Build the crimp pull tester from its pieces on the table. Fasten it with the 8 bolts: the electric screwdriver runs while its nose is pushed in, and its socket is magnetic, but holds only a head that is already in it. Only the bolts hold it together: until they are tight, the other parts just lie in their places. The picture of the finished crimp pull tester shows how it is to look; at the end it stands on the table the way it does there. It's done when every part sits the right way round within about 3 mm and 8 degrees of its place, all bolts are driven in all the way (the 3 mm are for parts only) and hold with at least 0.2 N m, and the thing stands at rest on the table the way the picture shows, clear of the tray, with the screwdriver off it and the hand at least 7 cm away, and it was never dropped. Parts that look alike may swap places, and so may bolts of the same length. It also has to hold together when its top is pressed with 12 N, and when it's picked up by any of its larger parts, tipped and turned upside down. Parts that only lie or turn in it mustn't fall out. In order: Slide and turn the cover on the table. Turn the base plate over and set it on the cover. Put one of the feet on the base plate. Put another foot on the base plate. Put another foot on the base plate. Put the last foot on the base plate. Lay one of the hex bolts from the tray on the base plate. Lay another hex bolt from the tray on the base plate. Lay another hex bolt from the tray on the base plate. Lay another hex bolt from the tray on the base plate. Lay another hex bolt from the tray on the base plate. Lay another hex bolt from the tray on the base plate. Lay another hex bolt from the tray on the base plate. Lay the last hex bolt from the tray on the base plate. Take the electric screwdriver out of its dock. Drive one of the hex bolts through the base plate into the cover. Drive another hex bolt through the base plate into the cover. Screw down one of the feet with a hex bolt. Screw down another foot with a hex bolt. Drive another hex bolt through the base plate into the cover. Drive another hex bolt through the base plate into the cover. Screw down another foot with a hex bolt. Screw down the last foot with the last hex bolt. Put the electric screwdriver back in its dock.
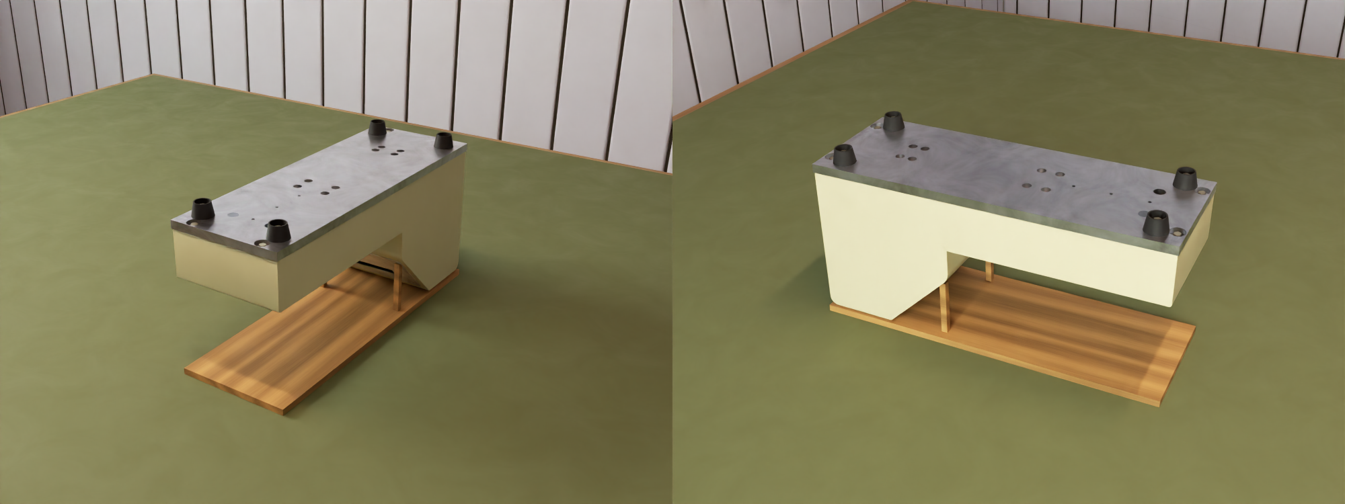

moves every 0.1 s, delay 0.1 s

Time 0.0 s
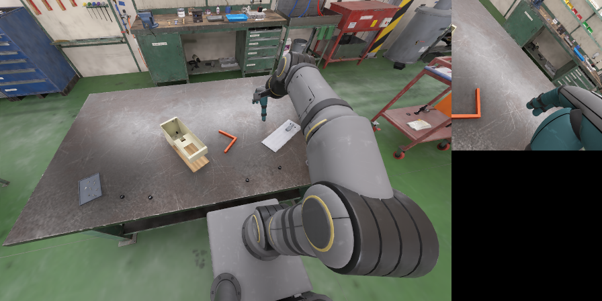C554 R532592359501600502481499598081t513490603i518589604m503589605e535549256

R500500501
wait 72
Ri499500500m500492500
Ri497500500m500471494
Ri496500500m501453476
Ri496500500m502457464
Rm502475466
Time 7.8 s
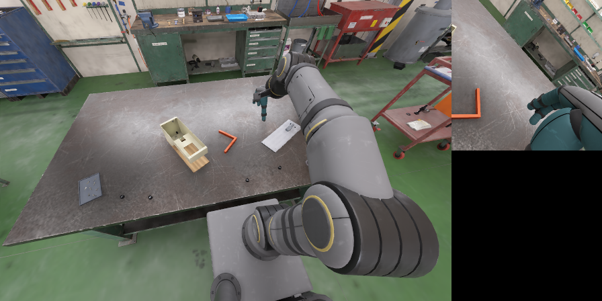C554 R532592359501600502481499598073t513490603i515589604m503562599e535549256

hold
hold
Rm500499495
B500501500
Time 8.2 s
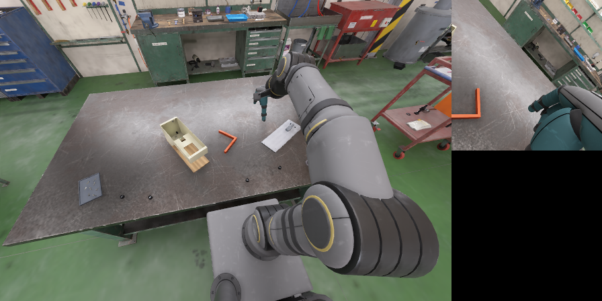C554 R532592359501600502481499598060t513490603i513588604m505537566e535549256

B503509500
Rm500500499 B508523500
B513538499
B516548499
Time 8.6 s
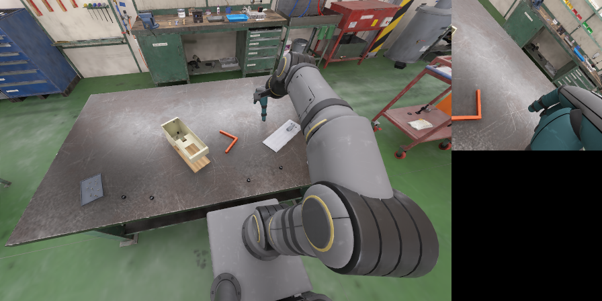C554 R528591365500600502480498598060t513489603i513588604m505536563e531548262

B517551499
B516548500
B513539500
B508524500
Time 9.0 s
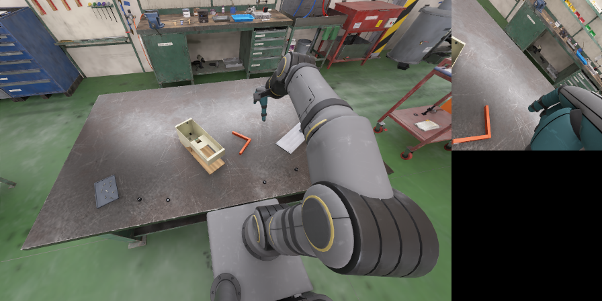C553 R524583360501600502480499598060t513489603i513588604m505536562e526541257

hold
hold
hold
hold
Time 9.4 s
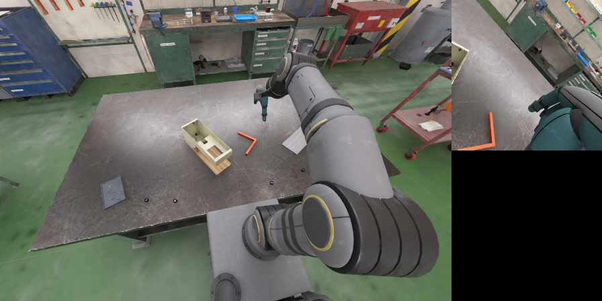C553 R529583362501600502480499598060t513489603i513588604m505536562e532541259

hold
hold
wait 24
Rt500502501i500497501
Rt500508501i500492501
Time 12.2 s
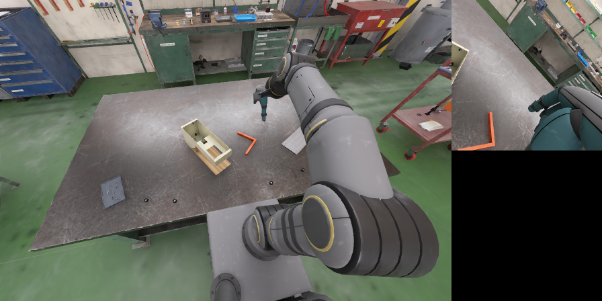C553 R528583362501600502480499598060t513489603i513588604m505536562e532541259

Rt500511501i500488501
Rt500512501i500489500
hold
Rt500506499i500494499
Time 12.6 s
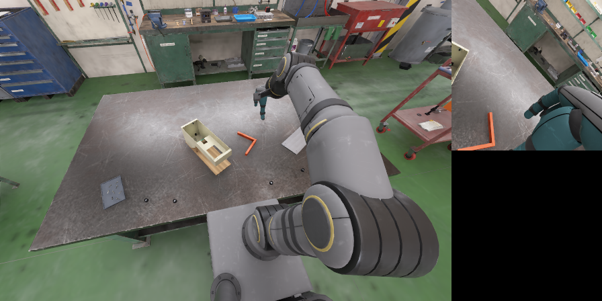C553 R528583362501600502480499598040t513503606i513573606m505536562e532541259

Rt500504498i500490499
Rt500507499i500496500
Rt500510500i500495500
Rt500502500i500497500
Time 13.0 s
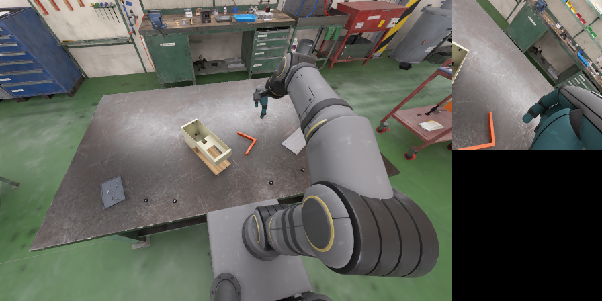C553 R528583362501600502480499598031t513508604i513567605m505536562e532541259

Rt500505500i500491499m500500498
Rt500508499i501487498m500500497
Rt500510499
Rt500510499m500500497
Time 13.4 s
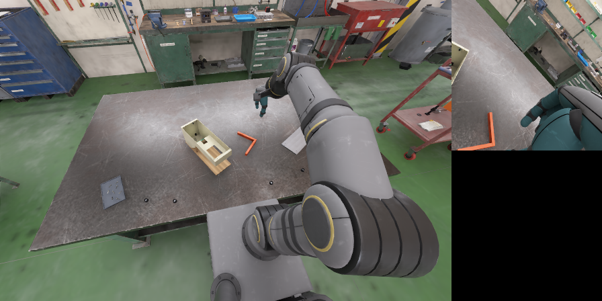C553 R528583362501600502480499598016t513517604i514555604m505536560e532541259

Rt500498500i499509501m500500502
Ri499510502m500500502
Rm500500502
Rm500500502
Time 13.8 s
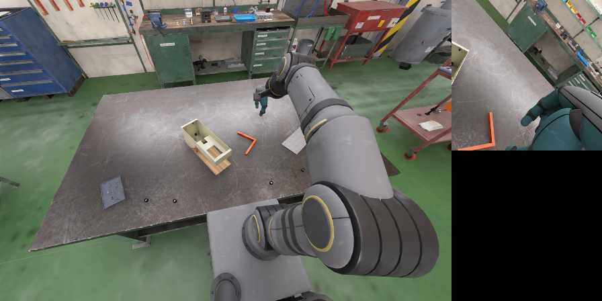C553 R528583362501600502480499598020t513517604i513562605m505536561e532541259

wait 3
R500500502
R495501506500498501500
R487502514501495502500
R475504524503491505500
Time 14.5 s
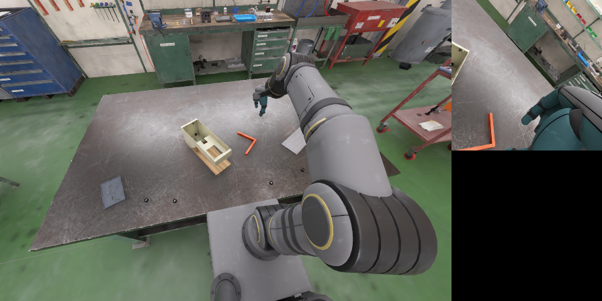C553 R526584363500600502478498598022t513515604i513563606m505536562e532540261

R462507536504487507500
R449512546506484508500
R437516554507482509500
R427522559509482510500
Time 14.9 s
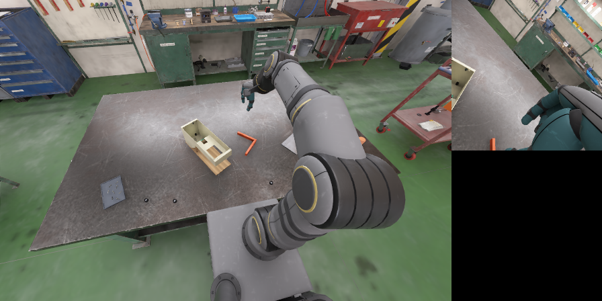C553 R514586374493600505465492593022t513515604i513563606m505536562e531540269

R419529561510483510500
R413537559511484509500e470519563
R411545555512486508500e463526560
R411551548512488505500e457532554
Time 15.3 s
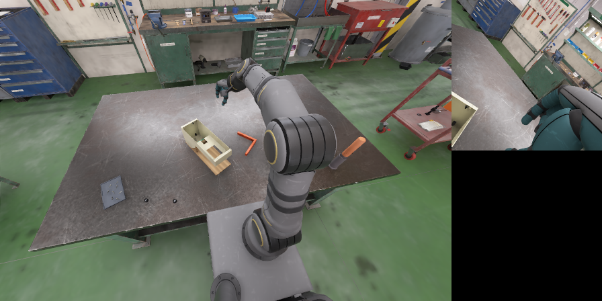C553 R488595394481597512449479584022t513515604i513563606m505536562e525543289

R415556539512491503500e456536547
R421558530511493501500e457538539
R430558520509494500500e460538530
R441554513508496499500e465536523
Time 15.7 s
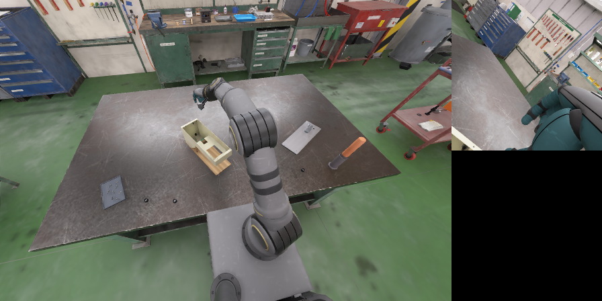C553 R461613407476595521441468575022t513515604i513563606m505536562e511554305

R454546507506497499500
R466535503505498499500e479524510
R479522501
hold
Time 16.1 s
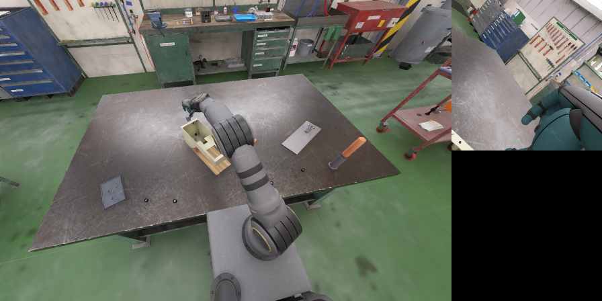C553 R446628409477594526438465570022t513515604i513563606m505536562e501564312

R497504501
hold
R500500500
hold
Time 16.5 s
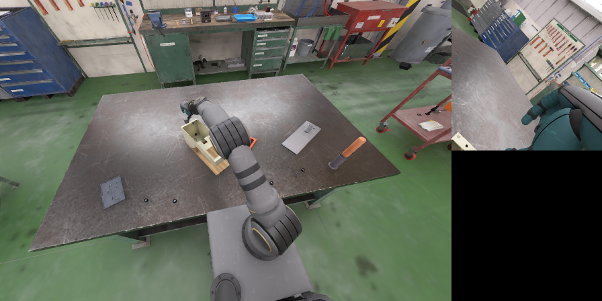C553 R444629409477593527438464570022t513515604i513563606m505536562e499566313

hold
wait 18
R502504500
R503513500
R504523499
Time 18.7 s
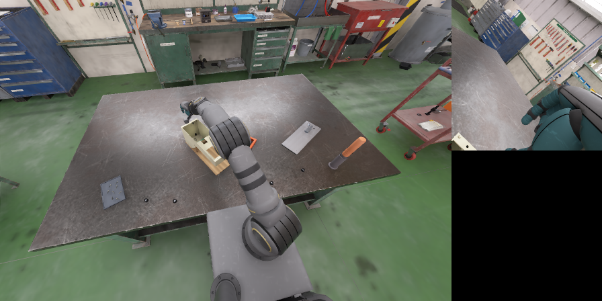C553 R444630409477593527438464570022t513515604i513563606m505536562e499566313

R505529499
R504531499
R503529499
R501525499
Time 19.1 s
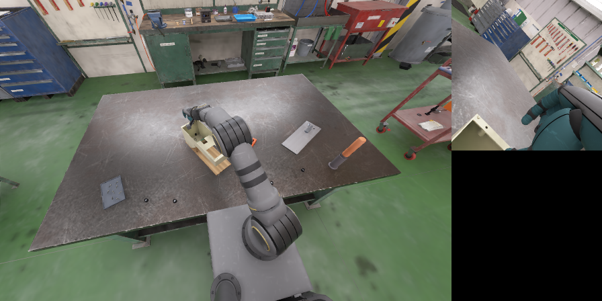C553 R445640409477593528438464570022t513515604i513563606m505536562e501569316

R500522500
R500517500
hold
R501504500
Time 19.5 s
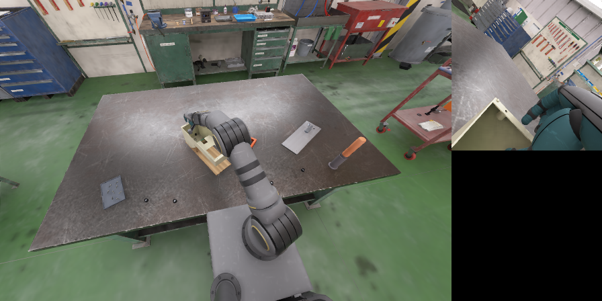C553 R445646409477593528438464570022t513515604i513563606m505536562e501572318

hold
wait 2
Rt500501501i500498500
Rt500505501i500494500
hold
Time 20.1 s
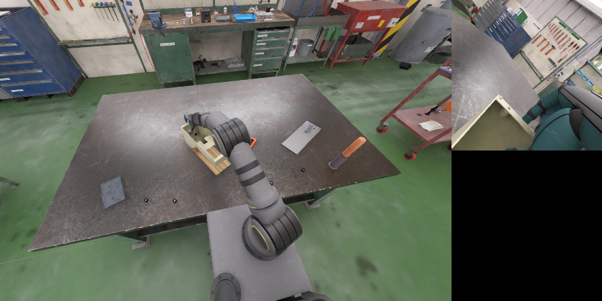C553 R445647409477593528438464570020t513516605i513562606m505536562e500572318

Rt500505500i500494500
Rt500506500i500494500
Rt500506500i500494500
Ri500494500
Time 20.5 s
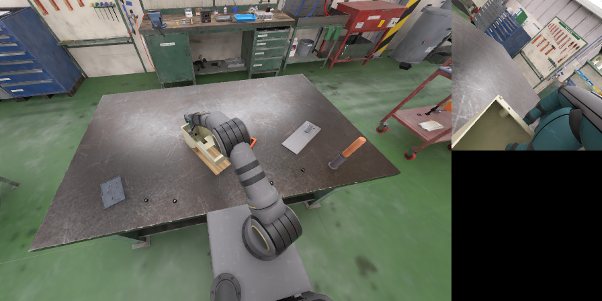C553 R445647409477593528438464570011t513522605i513555606m505536562e500572318

Rt499506500i500494500
Rt499506500i500494500
Rt500506500i501493500
Rt500506499i501493499
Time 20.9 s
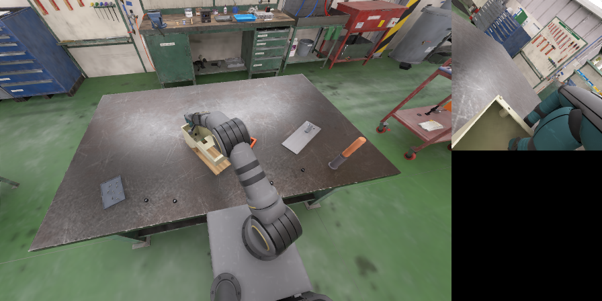C553 R445647409477593528438464570001t512529605i513549606m505536562e500572318

Rt500506499i501494499
Rt500506499i500497499
Rt500503500
Rt501508497i502488496m500500499
Rt502518491i504478489m500500497
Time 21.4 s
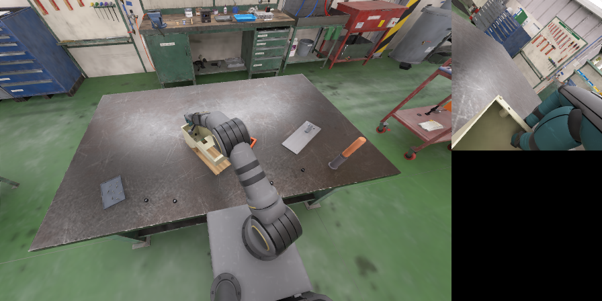C553 R445647409477593528438464570000t513534604i514545606m505536562e500572318

Rt504526485i507469482
Rm500500497
Rm500500497
Ri506472483
R502496499m500500497
R502493498
R498491493500497500500m500500497
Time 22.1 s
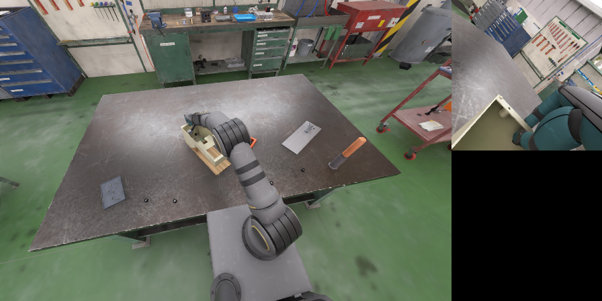C553 R445647409477593527438464570000t513536603i514543605m505536557e500572318

R491491486500493500500t503525487
R483492479500489500500m500500498
R478492473500486500500m500501498
R476493469500484500500
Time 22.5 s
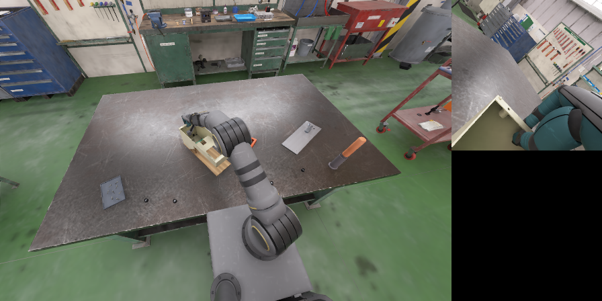C553 R442645404475594525433465565000t513535603i514543605m505536554e501571317

R476494466500483501500
R477497464500483501500
R478498464500483501500t504525487
R479499462500483500500
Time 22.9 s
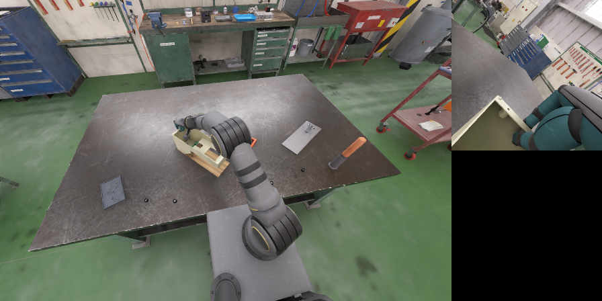C553 R433644394471593520422464552000t513535603i514543605m505537553e500568315

R481499461500483500500e494495492
R482498460500484500500
R485497461500484500500
R487496461500484500500
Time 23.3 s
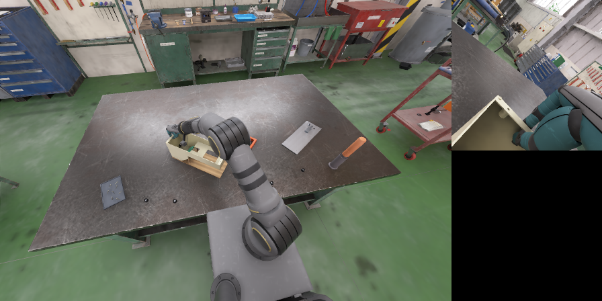C553 R426644380467593514413464534000t513535603i514543605m505537553e498566311

R489496461500483500500
R491496460500483500500
R492497459499483500500
R494497461499485500500
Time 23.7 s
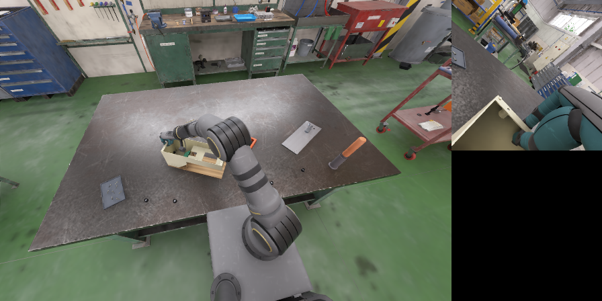C553 R422644367465593508408464517000t513535603i514543605m505537553e498563309

R496497465499486500500
R498498469500488500500
R500498472500488500500
R500499473500489500500
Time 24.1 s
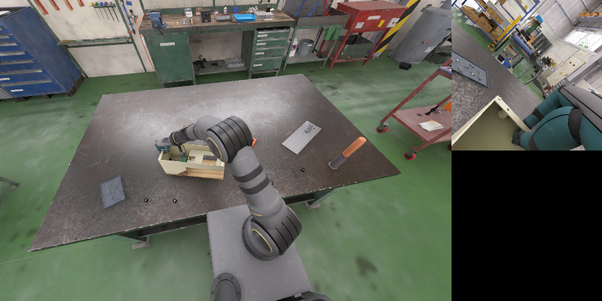C553 R420644357465593503407464505000t513535603i514543605m505537553e499562307

R500499474500489500500
R500500479500492500500
R500502487
R500504494499497500500
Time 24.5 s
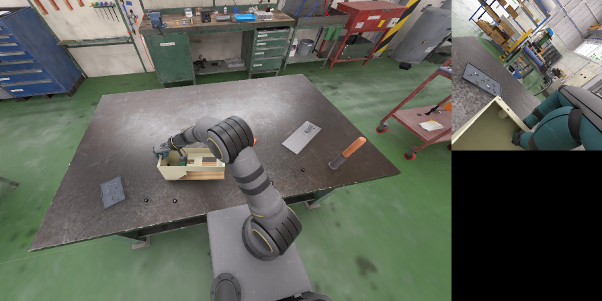C553 R420645349464593500407464495000t513535603i514543605m505537553e499560306

R500506499i506472483
R500504500
hold
hold
